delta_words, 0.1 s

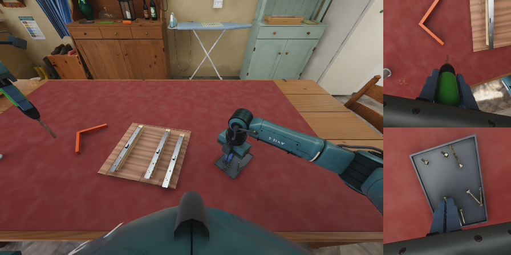R 152 516 341, 0 100 1, 67 1 -74, 2. L -473 244 343, 0 100 0, 82 0 -58, 31. Base. Head 0 45. Camera 531, 0 71 71, 100 0 0

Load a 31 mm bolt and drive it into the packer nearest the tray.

R down 2 close 1 L up 1 close 30 B500500500 E501500
